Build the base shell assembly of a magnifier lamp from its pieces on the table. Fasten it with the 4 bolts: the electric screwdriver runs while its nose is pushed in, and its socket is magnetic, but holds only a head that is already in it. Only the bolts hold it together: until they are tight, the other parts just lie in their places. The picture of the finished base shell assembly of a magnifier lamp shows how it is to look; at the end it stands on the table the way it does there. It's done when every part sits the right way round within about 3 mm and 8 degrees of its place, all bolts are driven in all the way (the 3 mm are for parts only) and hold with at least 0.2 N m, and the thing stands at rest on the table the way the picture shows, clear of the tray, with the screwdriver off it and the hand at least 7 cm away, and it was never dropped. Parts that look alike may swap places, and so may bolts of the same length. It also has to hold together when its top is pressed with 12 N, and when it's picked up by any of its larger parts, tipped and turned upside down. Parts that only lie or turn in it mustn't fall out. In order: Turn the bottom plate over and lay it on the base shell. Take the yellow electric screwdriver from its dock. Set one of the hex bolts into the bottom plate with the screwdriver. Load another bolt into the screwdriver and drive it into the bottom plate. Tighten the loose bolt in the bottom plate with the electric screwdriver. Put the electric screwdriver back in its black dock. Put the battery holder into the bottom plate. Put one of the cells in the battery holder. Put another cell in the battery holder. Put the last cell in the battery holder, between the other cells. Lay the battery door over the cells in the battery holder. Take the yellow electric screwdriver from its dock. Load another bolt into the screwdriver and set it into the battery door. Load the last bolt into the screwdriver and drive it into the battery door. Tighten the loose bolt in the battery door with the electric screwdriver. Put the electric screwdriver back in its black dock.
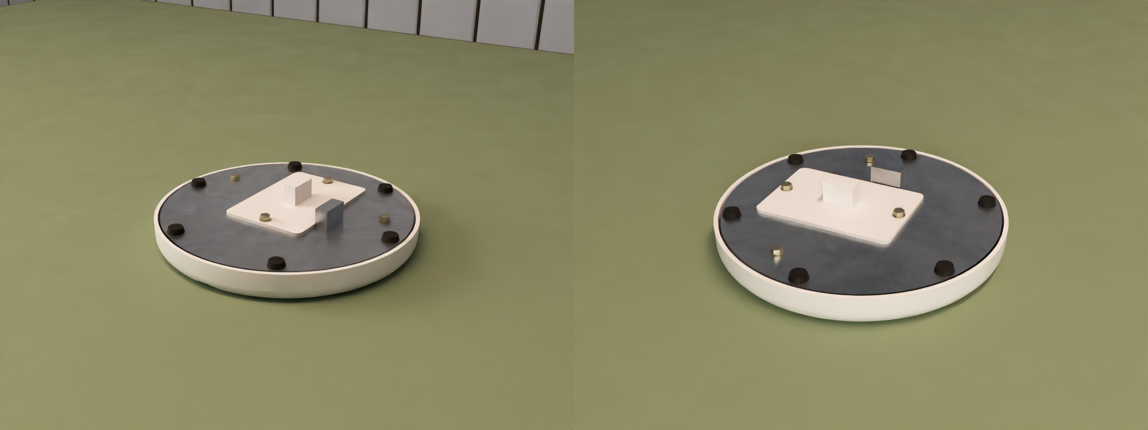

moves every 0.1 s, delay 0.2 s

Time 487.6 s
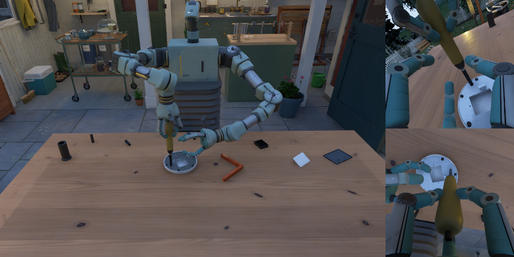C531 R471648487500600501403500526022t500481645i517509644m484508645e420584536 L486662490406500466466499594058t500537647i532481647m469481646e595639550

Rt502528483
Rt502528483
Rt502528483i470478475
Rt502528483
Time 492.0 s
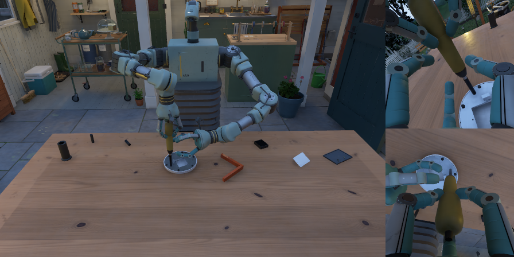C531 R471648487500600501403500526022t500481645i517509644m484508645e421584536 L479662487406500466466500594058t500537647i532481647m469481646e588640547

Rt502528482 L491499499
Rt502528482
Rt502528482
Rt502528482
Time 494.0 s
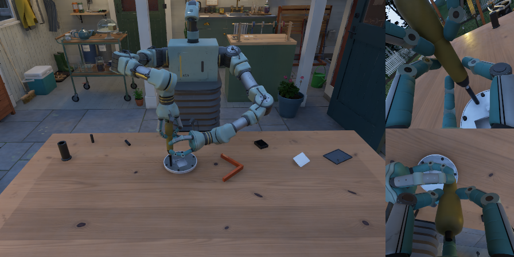C531 R471648487500600501403500526022t500481645i517509644m484508645e421584536 L473662485406500466466500594035t500531646i520488646m482488647e583641545

Rt502528482i470479476m527483480 Lt500467483i478521480m523521480
Rt502528482 Li482521483m519520483
Rt502528482i469480476 Lt500467482i482522483m518521483
Rt502528483m526482481 Lt500468483m518522483
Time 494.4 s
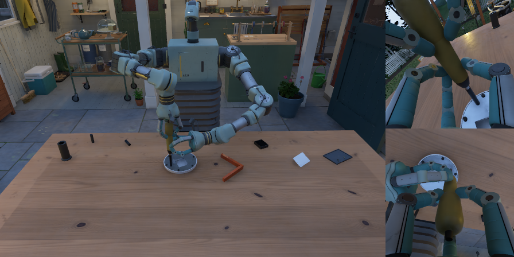C531 R471648488500600501403500526022t500481645i519508644m485509645e421584536 L473662485406500466466500594018t500529646i506490641m493490641e583641545

Rt502528483i468480476 Li483523482
Rt502528482i468480475 Lm518522482
Rt502528483 Lm517523482
Rt502528482m526481480 Li484524482m516523483
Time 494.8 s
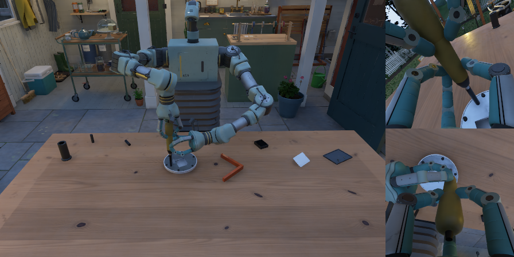C531 R471648488500600501403500526022t500481645i518508645m485509645e420584536 L473662485406500466466500594019t500529646i506491642m493491642e583641545

Rt502528482 L500499502i485524483
R499502501t502528482
R499503501t502528482 L500500502m515523484
Rt502528482 L500501502t500467482i486524483
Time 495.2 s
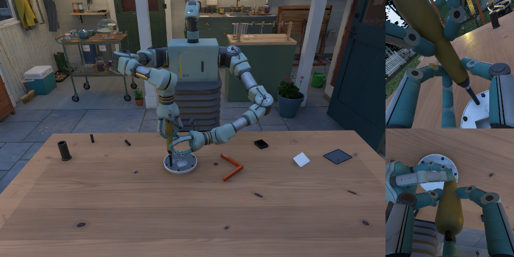C531 R471648488500600501403500526022t500481645i518508644m485509645e420584536 L473662485406500466466500594018t500529646i506491642m493491642e583641545

R499504501t502528483 Li487524484m514524484
Rt502528483 L500501502m513524485
R499504501t502528483i468481476m525481481 L500501502i488525485
Rt502528483 L500501503m512524486
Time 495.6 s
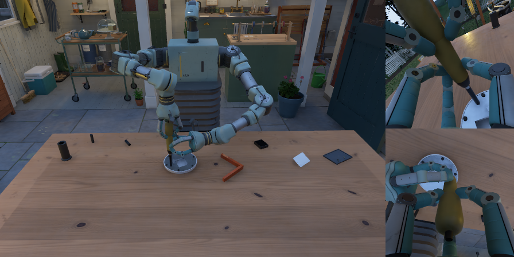C531 R471648488500600501403500526022t500481645i518508644m485509645e420585536 L473662485406500466466500594018t500529646i506491642m493491642e583641545

R499504501t502528482i468481475 L500502503i489525485
R499504502t502528483i467480475 Lm511524486
Rt502528483 Lt500466481i489525485
Rt502528483i468481476 L500501502i490525485m510524486
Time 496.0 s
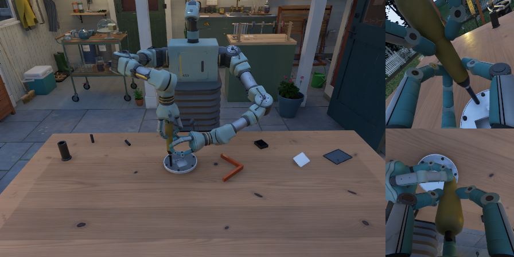C531 R471649488500600501403500525022t500481645i518509644m484509645e420585536 L473663485406500466466500594018t500530646i507492642m493492642e583641545

Rt502528482 Li491525486m509524487
Rt502528483
Rt502528483 Li492525487
Rt502528482m525480480 Li492526487m508524488
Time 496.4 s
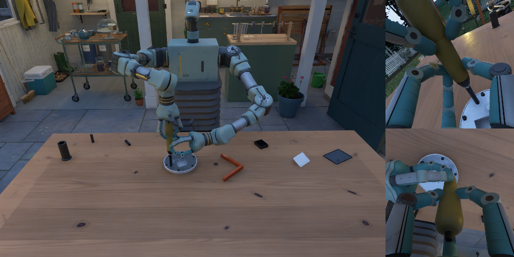C531 R471649488500600501403500525022t500481645i518509644m484509645e420585536 L473663485406500466466500594018t500530646i507492642m493492642e582641545

R499503501t502528482
Rt502528482
Rt502528483i467481475
Rt502528483
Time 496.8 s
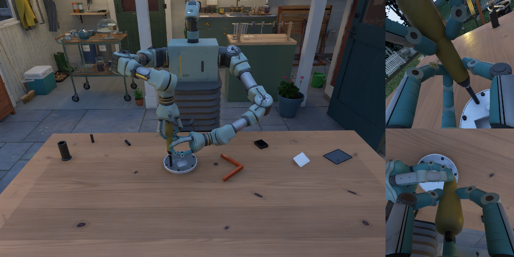C531 R471649488500600501403500525022t500481645i518509644m484508645e420585536 L473663485406500466466500594018t500531646i507493643m493492643e582641545

Rt502528482
Rt502528482
Rt502528482 Lt500464480
Rt502528483
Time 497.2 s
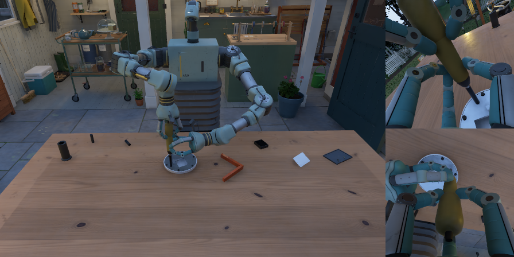C531 R471649488500600501403500525022t500481645i518509644m484508645e420585536 L473663485406500466466500594018t500531646i507493643m493492643e582641545

Rt502528482
Rt502528482
Rt502528482
Rt502528483
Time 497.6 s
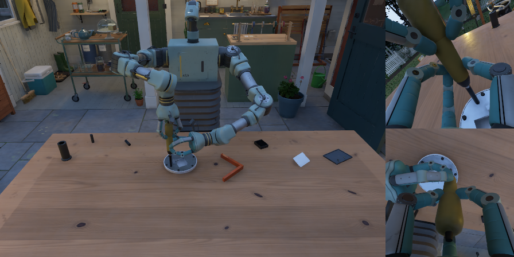C531 R471649488500600501403500525022t500481645i518509644m484508645e420585536 L473663485406500466466500594018t500531646i507493643m493492643e582641545

Rt502528482
Rt502528482i468482476 Li493525487
Rt502528482 Li494524488m507523489
Rt502528482i467481475
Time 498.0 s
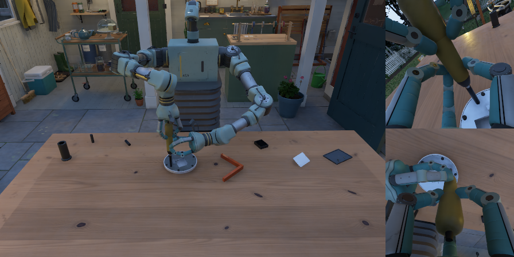C531 R471649488500600501403500525022t500481645i519508644m485510645e420585536 L473663485406500466466500594018t500531646i507494642m493493642e582641545

Rt502528483 Li493525488
Rt502528483 Lt500464479
Rt502528482
Rt502528483
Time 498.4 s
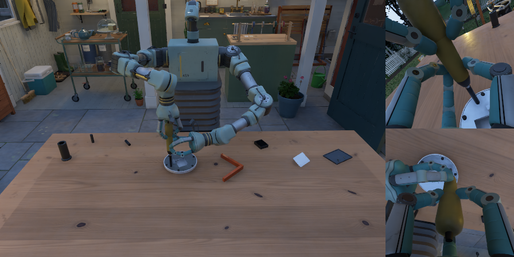C531 R471649488500600501403500525022t500481645i517509644m484508645e420585536 L473663485406500466466500594018t500531646i507493643m493493643e582641545

Rt502528482
Rt502528482i467480474
Rt502528482
Rt502528483i467480475
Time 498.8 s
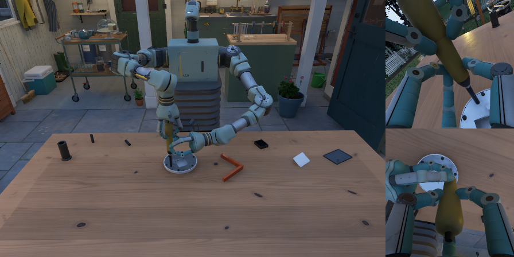C531 R471649488500600501403500525022t500481645i517509644m484508645e420585536 L473663485406500466466500594018t500531645i507493643m493493643e582641545

Rt502528483i468481475
Rt502528483
Rt502528483i467480475
Rt502528483
Rt502528482i468480475
Rt502528482
Rt502528482
Rt502528483
Rt502528483
Rt502528482
Rt502528482
Rt502528482
Rt502528483
Rt502528483
Rt502528482
Rt502528482
Rt502528482
Rt502528482
Rt502528482
Rt502528483
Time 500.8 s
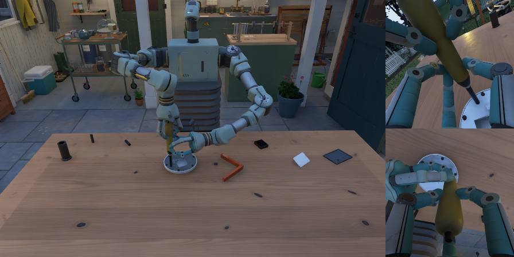C531 R471649488500600501403500525022t500481645i517509644m484508645e420585536 L473663485406500466466500594018t500531645i507493643m493493643e582641545

Rt502528483
Rt502528482 L500499502
Rt502528482
R499501501t502528482 L500498502
R499500500t502528482 L500497502t500465481i494524489m507523489
Rt502528482 Lt500466483i495523490m506522490
R499499500t502528483 L500497502t500476489i494513493m507512493
R500499501t502528483 Lt500493498i499504499m501504499
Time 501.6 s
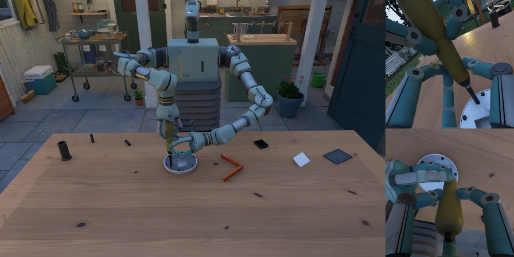C531 R471649488500600501403500525022t500481645i517509644m484508645e420585536 L473663485406500466466500594018t500531645i507493643m493493643e582641545

Rt502529483 Lt500501500i501500500m499500500
Rt502529482i467480474 Lt500502500i502500500m498500500
R500500501500500500500t502528482i468479474 L502498503t500503500i503500500m497500500
R500499501500497500500t502528482m527482480 L508498505t500504500i504500500m496500500
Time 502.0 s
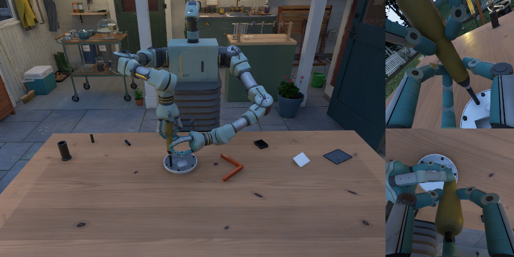C531 R471649488500600501403500526022t500481645i517510644m483508645e420585536 L473662485406500466466500594021t500532646i508491644m492491644e583641545

R500498501500495500500t502528483 L517498508t500510501i520492502m479492502
R500498501500498500500t502528483i470477475m529484480 L527499511t500508501i525490502m475490502
R500498501500503500500t502528483 L532499513500499498500t500503501i519492502m481492502
R500498502500508500500t502528483i471476475m530485480 L531500512500497493500t500497500i508497501m493497501
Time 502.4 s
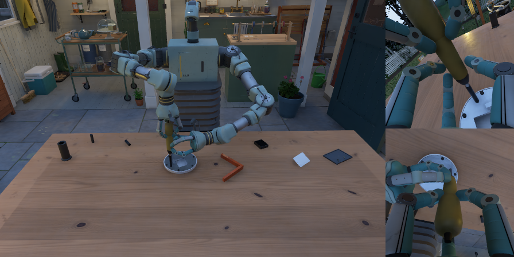C531 R471649488500600501403500523022t500481645i515511644m481506645e420585536 L475662486406500466466500594033t500538646i514489644m486489644e585641546

R500498502500509500500t502528483 L525501511500495485500t500495500
R500498502500504500500t502529483 L516501509499492476500t500495500
R500497501500499500500t502529483i471477476 L509502509499490470500
R500497501500494500500t502529482 L506503509500489465500i499500500e503484495
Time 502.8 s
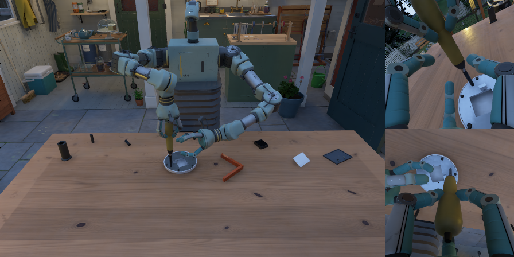C531 R471648488500600502404500528022t500481645i515511644m482507645e420585536 L485663489407506463463502593059t500539647i532482647m469482646e595639550

R500497501500492500500t502529482i471476475m530485480 L507504510502488462500t500498500i498501500m501501500
Rt502530481i471476474 L512502512508491461500t500495500i496503500m504503500
R499497501500499500500t502529481 L518501515515495461500t500493500i494503500m505503500
R499497501500505499500t502529482i471476475 L523499517522498462500t500497500i498501500m501501500
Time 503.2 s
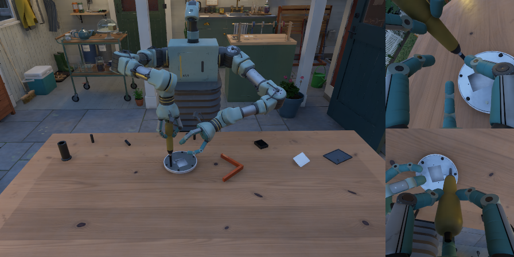C531 R471648488500600502404500526022t500481645i515510644m482507645e421584536 L488665491418533454457516589056t500536647i531482647m469482646e598634549

R499496501500509499500t502529482 L526499519526499463500t500490497i487507496m512507496
R500496502t502529482i472476476 L525498518525500466500t500482493i477513489m523513490
R500495502499501500500t502529482 L522498516523500470500t500473487i467519480m533519480
R500495502499494500500t502529481i471476475 L515498512516500478500t500475487i470517479m530517479
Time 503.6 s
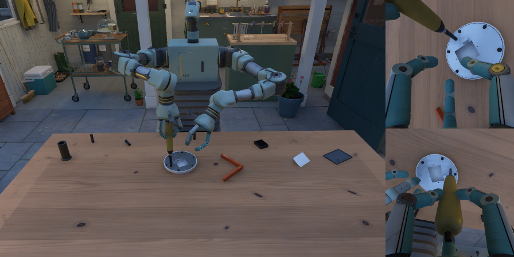C531 R471648487500600502404500527022t500481645i516510644m483507645e420584536 L496667496448576461460519590042t500529646i525485646m474485646e592609540

R500494502499490500500t502529482 L508498508510500488500t500483491i481511487m519511487
Rt502529482 Lt500487494i483508490m517508490
R501494502500498500500t501529482 Lt500513508i514491510m487491510
R501494502500502500500t501529482m529485479 Lt500511506
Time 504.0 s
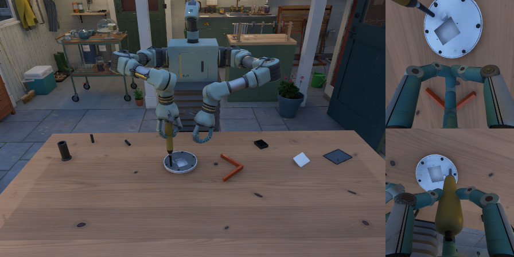C531 R471648487500600501403500525022t500481645i517509645m483508645e420584536 L502667501471593479465510593000t500508639i505499636m494499637e583595537

R501494502500504500500t501529482 L500499501i513491508m488491507
R500494502500504500500t501529482i471477475
Rt501529482i471477476
Rt501529482 Lt500502500
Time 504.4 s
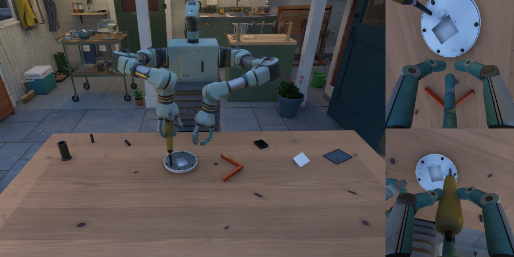C531 R471647487500600501403500524022t500481645i517509645m483508645e420584536 L502667501472594480465509593021t500519646i516491646m484491646e583594537

Rt501529482i470477475m528484480
Rt501529482i469477474
Rt501529482
Rt502529482
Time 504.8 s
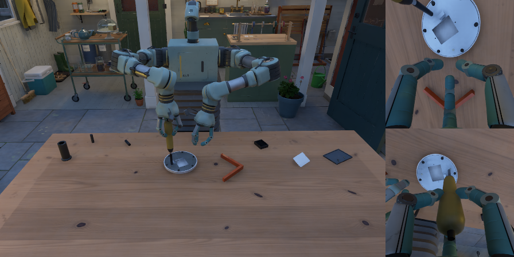C531 R471646488500600501404500526022t500481645i518509645m484509645e420583536 L502667501472594480465509593026t500521646i518490647m482490646e583594537

Rt502529482
Rt502529482
Rt502529482
Rt502529482
Rt502529482
Rt502529482
Rt502529482
Rt502529482
Rt502529482
Rt502529482
Rt502529482i469478474
Rt502529482m527483480
Rt502529482
Rt502529482i468477473
Rt502529482
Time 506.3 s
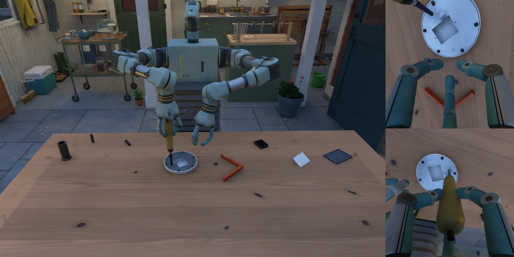C531 R471647488500600501404500526022t500481645i518509645m484508645e420583536 L502667501472594480465509593026t500521646i518490647m482490646e583595537

Rt502529482
Rt502529482
Rt502529483
Rt502529483
Rt502529483
Rt502529482
Rt502529481i468477472
Rt502529482
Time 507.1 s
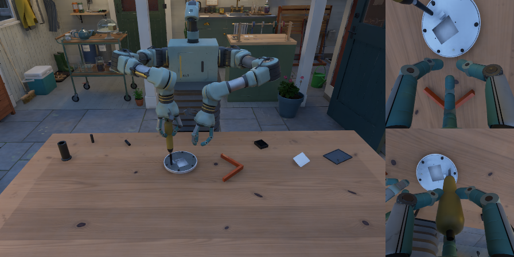C531 R471647488500600501404500526022t500481645i517509645m484508645e420583536 L502667501472594480465509593026t500521646i518490647m482490646e583595537

Rt502529482m528484481
Rt502529483i468477473
Rt502529483
Rt502529482
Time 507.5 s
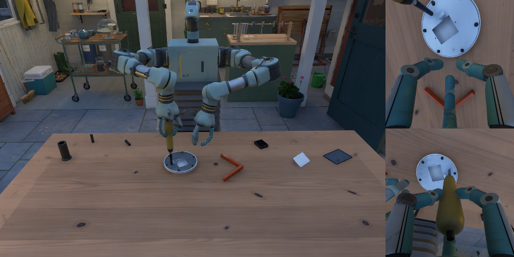C531 R471647488500600501404500526022t500481645i517509645m484508645e420583536 L502667501472594480465509593026t500521646i518490647m482490646e583595537

Rt502529482
Rt502529482
Rt502529482
Rt502529482
Rt502529482
Rt502529482
Rt502529482
Rt502529482
Rt502529482
Rt502529482
Rt502529482
Rt502529482
Rt502529482
Rt502529482
Rt502529482
Rt502529482
Rt502529482i468478472
Rt502529482
Rt502529482
Rt502529481
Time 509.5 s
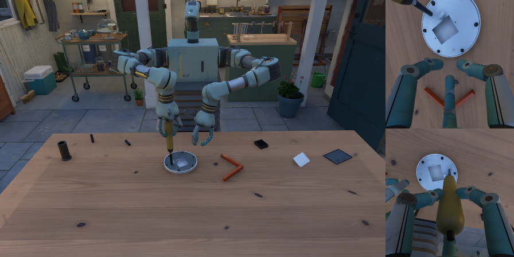C531 R471647488500600501404500526022t500481645i517509645m484508645e420583536 L502667501472594480465509593026t500521646i518490647m482490646e583595537

Rt502529482
Rt502529482
Rt502529482i469477473
Rt502529482m528484480
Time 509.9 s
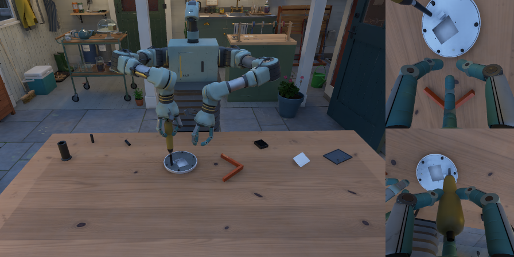C531 R471647488500600501404500526022t500481645i517509645m483508645e420583536 L502667501472594480465509593026t500521646i518490647m482490646e583595537

Rt502529482
Rt502529482
Rt502529482
Rt502529482
Rt502529482
Rt502529482
Rt502529482
Rt502529482
Rt502529482i469477472
Rt502529482
Rt502529482
Rt502528483i469477473
Rt502528483
Rt502529482
Rt502529482
Rt502529483
Rt502528483
Rt501529483
Rt501529482
Rt501529482
Rt501529483
Rt501529483
Rt501529483
Rt501529482
Rt501529482i469476472
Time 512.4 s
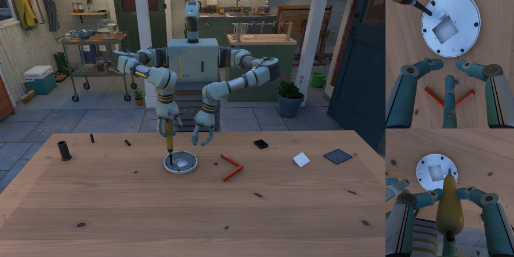C531 R471647488500600501404500526022t500481645i517509645m483508645e420583536 L502667501472594480465509593026t500521646i518490647m482490646e583595537

Rt501529482
Rt501529482
Rt501529483i469477473
Rt501529483
Rt501529483
Rt501529482
Rt501529482i469477472
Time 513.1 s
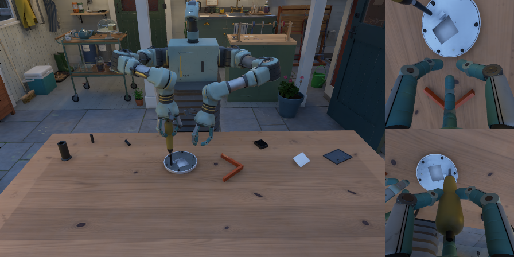C531 R471647488500600501404500526022t500481645i517509645m484508645e420583536 L502667501472594480465509593026t500521646i518490647m482490646e583595537

Rt501529482
Rt501529482
Rt501529482i469477473
Rt501529482
Rt501529482
Rt501529482m529485480
Rt501529482
Rt501529482
Rt501529482i470477474m528484480
Rt501529482
Rt501529482i469477473
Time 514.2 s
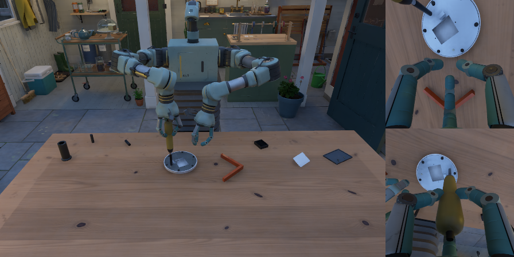C531 R471647488500600501404500526022t500481645i517509645m484508645e420583536 L502667501472594480465509593026t500521646i518490647m482490646e583595537

Rt501529482
Rt501529482
Rt501529482
Rt501529482
Rt501529482
Rt501529482
Rt501529482
Rt501529482
Rt501529482
Rt501529482
Rt501529482
Rt501529482
Rt501529482
Rt501529482
Rt501529482
Rt501529482
Rt501529482
Rt501529482
Rt501529482
Rt501529482
Rt501529482
Rt501529482
Rt501529482
Rt501529482
Rt501529482
Rt501529482
Rt501529482
Rt501529482
Rt501529482
Rt501529482
Rt501529482
Rt501529482
Rt501529482
Rt501529482
Rt501529482
Rt501529483
Rt501529483
Rt501529482
Rt501529482m528483480
Rt501529482
Rt501529483
Rt501528483
Rt501528483
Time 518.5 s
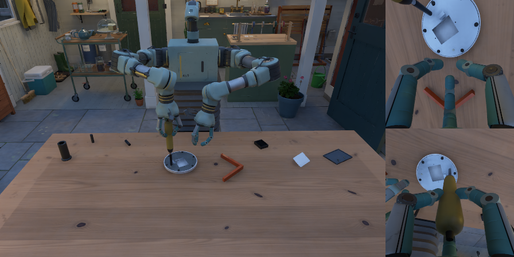C531 R471647488500600501404500526022t500480645i517509645m484508645e420583536 L502667501472594480465509593026t500521646i518490647m482490646e583595537

Rt501529483i468477472
Rt501529483
Rt501529482
Rt501529482
Rt501529482
Rt501529483m529484480
Rt501529483
Rt501529483
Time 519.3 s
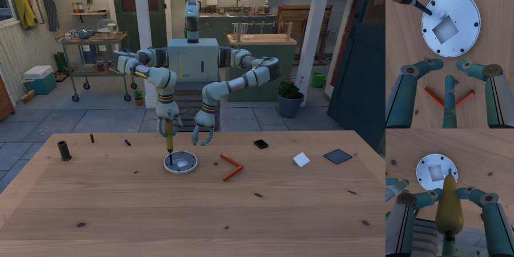C531 R471647488500600501404500526022t500480645i517509645m484508645e420583536 L502667501472594480465509593026t500521646i518490647m482490646e583595537

Rt501529483i469477473
Rt501529482
Rt501529482
Rt501529482
Rt501529483
Rt501529483
Rt501529482
Rt501529482
Rt501529483
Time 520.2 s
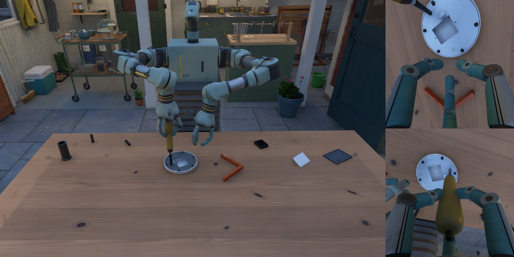C531 R471647488500600501404500526022t500480645i517509645m484508645e420583536 L502667501472594480465509593026t500521646i518490647m482490646e583595537

Rt501529483
R500496502t501529483 L500497501
R500493502t501529482 L500494502
R499487502t501529482 L503490502
R495477502t501529482 L509487504
R490467503t501529483 L518485506
R483456504499500500500t501529483 L530485510
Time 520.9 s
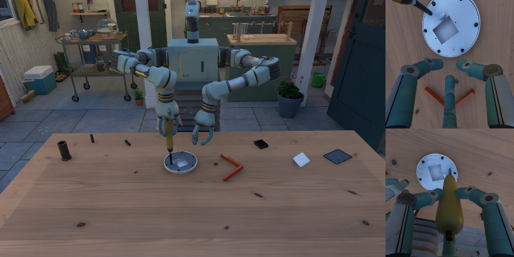C531 R471645488500600502403500526022t500480645i517509645m484508645e420582536 L502666501472594480465509593026t500521646i518490647m482490646e583594537

R476452506t501529483 L543486514
R467453508t501529482 L556491518
R457461510499500500500t501529482 L564495519
R447471513t501529482i469478473 L569498520
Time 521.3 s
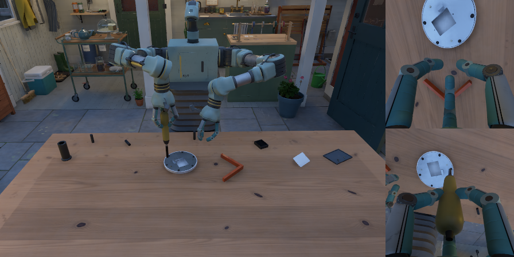C531 R466634488500600501403500526022t500480645i517509645m484508645e418575539 L511662503472594480465509593026t500521646i518490647m482490646e591591541

R438481514t501529483 L570498519
R432490516t501529483 L569498519
R429496516t501529482 L568498519
R427498516t501529482 L568498519
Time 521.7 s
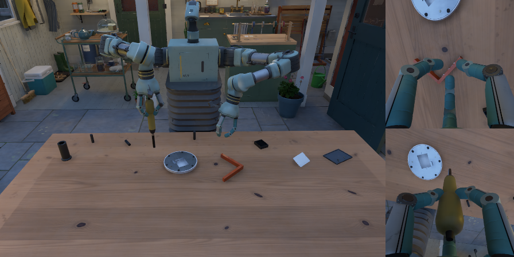C531 R450623492500600500403500526022t500480645i517509645m484508645e406569547 L533661509472594480465509593026t500521646i518490647m482490646e611591553

R426498516t501529482 L565498518
R427498516501500500500t501529482 L558499516
R427498516t501529482 L547500514
R427499516t501529482 L533500510
